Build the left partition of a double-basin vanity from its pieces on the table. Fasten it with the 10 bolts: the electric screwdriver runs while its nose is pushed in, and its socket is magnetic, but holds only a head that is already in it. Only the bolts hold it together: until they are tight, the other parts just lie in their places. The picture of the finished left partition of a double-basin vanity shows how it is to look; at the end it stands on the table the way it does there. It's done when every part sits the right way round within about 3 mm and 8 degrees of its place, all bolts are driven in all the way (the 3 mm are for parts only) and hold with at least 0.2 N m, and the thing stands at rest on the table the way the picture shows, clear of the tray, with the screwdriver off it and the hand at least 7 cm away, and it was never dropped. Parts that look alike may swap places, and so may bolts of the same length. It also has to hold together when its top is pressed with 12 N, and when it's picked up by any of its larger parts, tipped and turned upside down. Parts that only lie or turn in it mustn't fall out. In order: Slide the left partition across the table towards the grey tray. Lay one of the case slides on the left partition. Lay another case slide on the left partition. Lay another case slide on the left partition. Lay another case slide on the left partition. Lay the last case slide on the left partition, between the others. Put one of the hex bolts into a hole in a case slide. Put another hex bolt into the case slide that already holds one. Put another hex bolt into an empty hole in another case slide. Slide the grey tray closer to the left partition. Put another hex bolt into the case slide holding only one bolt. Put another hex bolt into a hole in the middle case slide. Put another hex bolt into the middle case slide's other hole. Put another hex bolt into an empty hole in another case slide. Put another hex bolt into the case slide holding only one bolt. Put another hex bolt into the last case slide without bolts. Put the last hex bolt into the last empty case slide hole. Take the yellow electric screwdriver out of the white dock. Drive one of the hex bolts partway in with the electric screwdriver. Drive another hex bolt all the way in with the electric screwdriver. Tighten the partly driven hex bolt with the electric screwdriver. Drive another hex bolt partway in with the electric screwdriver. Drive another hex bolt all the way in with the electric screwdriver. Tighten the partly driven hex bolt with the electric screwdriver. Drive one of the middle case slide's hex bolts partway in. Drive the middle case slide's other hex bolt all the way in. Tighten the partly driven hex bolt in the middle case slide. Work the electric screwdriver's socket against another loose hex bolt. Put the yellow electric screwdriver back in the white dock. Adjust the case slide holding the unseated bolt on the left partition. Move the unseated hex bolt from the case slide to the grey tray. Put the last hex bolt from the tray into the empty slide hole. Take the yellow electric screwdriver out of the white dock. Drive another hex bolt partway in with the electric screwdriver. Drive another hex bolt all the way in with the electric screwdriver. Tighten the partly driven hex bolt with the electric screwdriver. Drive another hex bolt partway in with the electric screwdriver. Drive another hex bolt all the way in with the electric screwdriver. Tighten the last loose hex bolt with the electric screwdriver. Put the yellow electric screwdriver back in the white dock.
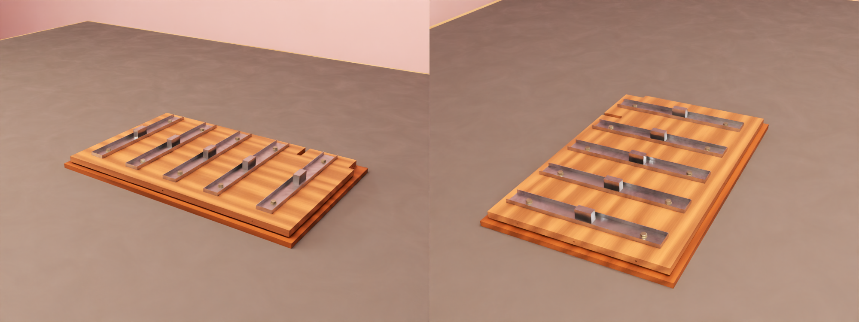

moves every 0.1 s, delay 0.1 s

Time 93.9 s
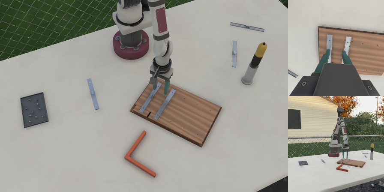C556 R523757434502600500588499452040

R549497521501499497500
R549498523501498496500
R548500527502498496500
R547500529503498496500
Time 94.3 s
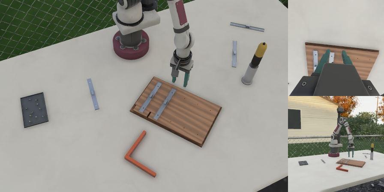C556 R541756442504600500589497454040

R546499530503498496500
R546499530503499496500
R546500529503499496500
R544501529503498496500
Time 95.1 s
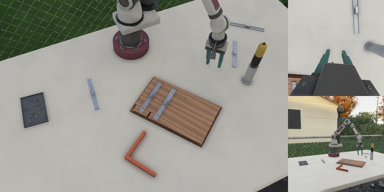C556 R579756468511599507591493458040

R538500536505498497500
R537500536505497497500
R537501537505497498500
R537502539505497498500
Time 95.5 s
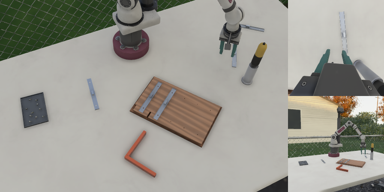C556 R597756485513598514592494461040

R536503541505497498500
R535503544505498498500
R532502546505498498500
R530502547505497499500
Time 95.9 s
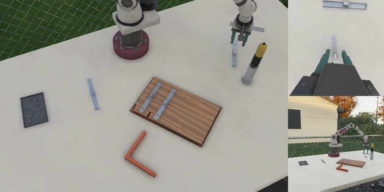C556 R612757504513597520593495465040

R529502547506497499500
R529502547506497499500
R526502546506497500500
R523503543505497500500
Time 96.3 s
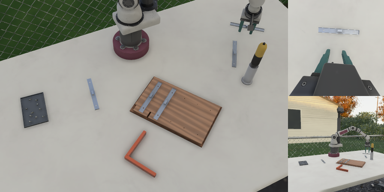C556 R624758524511596527595498469040

R517504535504497499500
R512505525503498499500
R507504514
R503503506
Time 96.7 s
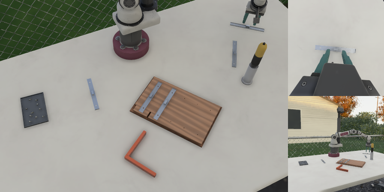C556 R630760537509594532596500472040

R501503501
R501502500
hold
hold
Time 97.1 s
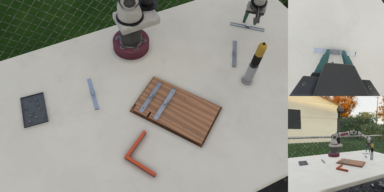C556 R630761538510594533596500472040

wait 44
R500501500500500500494
R499505500
R499509500501500500490
R499510501501501500500
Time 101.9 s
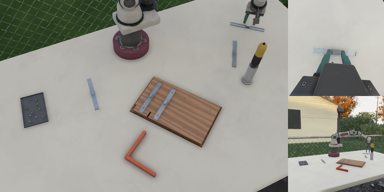C556 R630763538510594533596500472030

R499510501
R499509500
R500506500
R500503500
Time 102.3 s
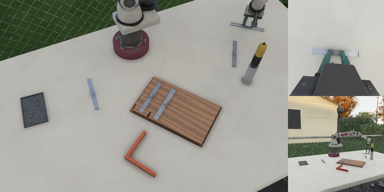C556 R630766538510594533596500471030

R500501500500500500470
hold
hold
hold
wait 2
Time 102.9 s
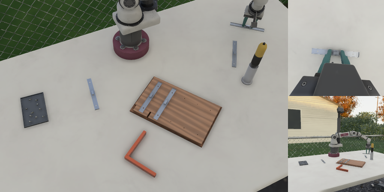C556 R630767538510594533596500471030

hold
hold
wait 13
R500498500
R500496500
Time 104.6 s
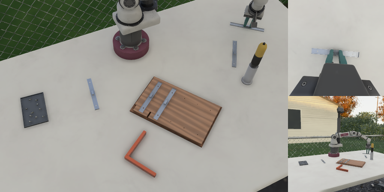C556 R630767538510594533596500471017

R500493500
R499490499
R496487496500503502500
R491485490500508503500
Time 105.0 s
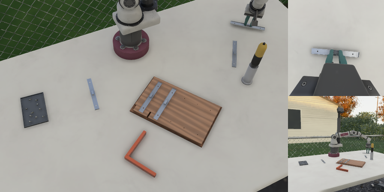C556 R630764538510594533596500471017

R485483481500514506500
R480482473500520508500
R477485466499526510500
R476488464499530512500
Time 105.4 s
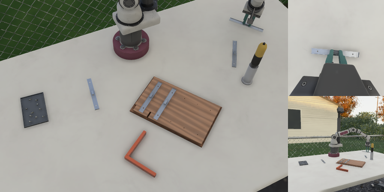C556 R624757530511594532588506452017

R477489464499531513500
R478490463499532513500
R480491464499533512500
R481493464499533512500
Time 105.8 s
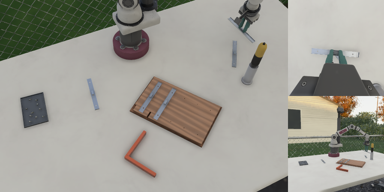C556 R614751512508596526550519415017

R480494465499532512500
R479495466498533511500
R479496466498533511500
R479498466498533511500
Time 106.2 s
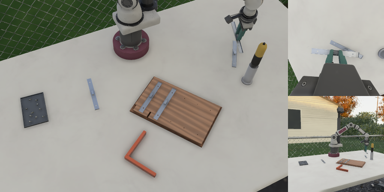C556 R606749497505598522501522402017

R480499467498533510500
R481499468498534510500
R480499469497534510500
R480499470497533510500
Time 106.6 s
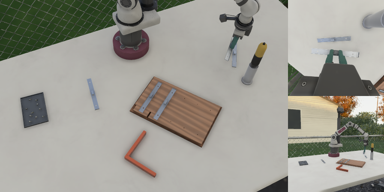C556 R597748483500598518451516414017

R480499470497533510500
R481499469497534509500
R481499470497534509500
R480500470496533509500
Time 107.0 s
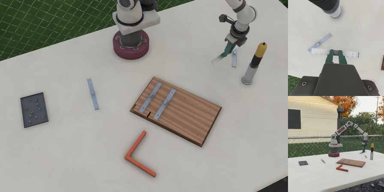C556 R589747470496599516415505448017

R479500471496533509500
R479500472496534509500
R481499472496533509500
R482499472496533509500
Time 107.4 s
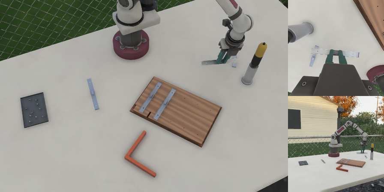C556 R581747459491599514401493489017

R482500472495533508500
R481501473494533508500
R480502474494533509500
R480502474494533509500
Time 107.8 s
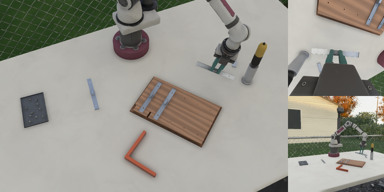C556 R573747447486598513410482539017

R481502474494533508500
R481503474494533508500
R481503474494532508500
R481504474493532508500
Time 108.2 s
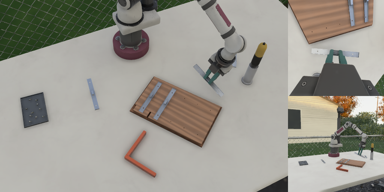C556 R563748435480597514448477582017

R481505474493532509500
R480505473492533509500
R480506471492533509500
R482509469492532508500
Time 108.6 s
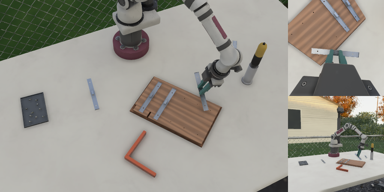C556 R555750425476596515490482598017

R484513468492530508500
R487516468493527508500
R491517473494522507500
R494516481495515504500
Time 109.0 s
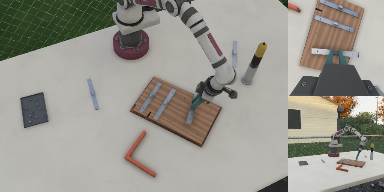C556 R548755412471594518536493593017

R497512489496508502500
R499508495498503501500
R500505499
R500504501
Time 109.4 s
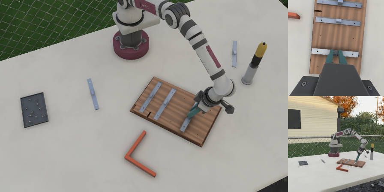C556 R547760406470594517550500587017

hold
hold
hold
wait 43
R501502500
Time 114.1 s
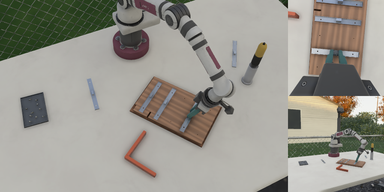C556 R547761406470594517550500587017

R501503499
R500503499
R500502500
R500502500
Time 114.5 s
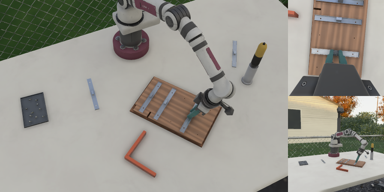C556 R547762406470594517550500587017

hold
R500501500
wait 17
R500501500500500500515
R500501500500500500512
hold
hold
hold
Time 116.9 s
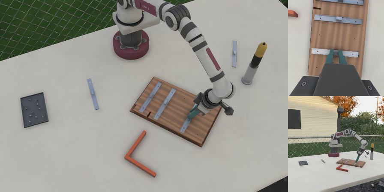C556 R547763406470594517550500587017

hold
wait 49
R500499500
R500498501
R500495501
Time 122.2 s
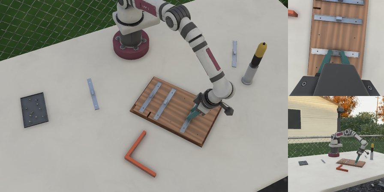C556 R547763406470594517550500587029

R500493501500500500504
R501492504501498499500
R503492508501496499500
R506492517502491497497
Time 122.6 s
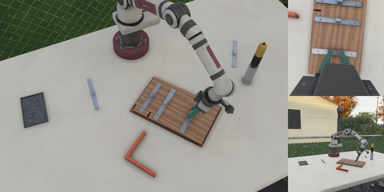C556 R547760407470594517549499587033

R509493528503487496500
R512494536504483494500
R514495543504478493500
R515497547505476492500
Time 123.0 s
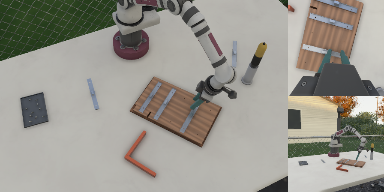C556 R551757418473595515531494595030

R515499548505475492500
R516499548504474492500
R517498549504473492500
R520498549504471493500
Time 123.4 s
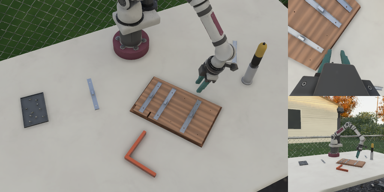C556 R557757438479597511493488599030

R523498547504470493500
R526500545504470493500
R527501544503470492500
R527502543502470492500
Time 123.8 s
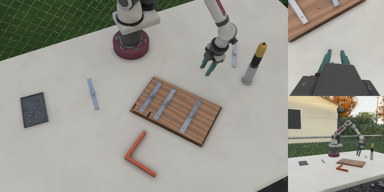C556 R566756458485599507450487586030

R527503542502470493500
R529505542501471494500
R531506542500472494500
R531505539500474494500
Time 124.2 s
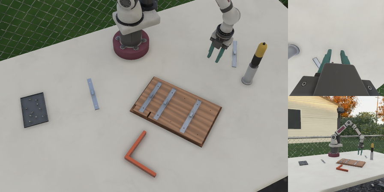C556 R578757476492600503417492555030

R529504535500476495500
R523504529500481496500
R517504521500487497500
R510503512501492498500
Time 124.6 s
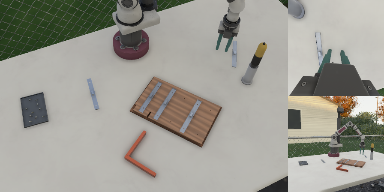C556 R591760492499600499402499522030

R504503505
hold
R500501500
R500501500
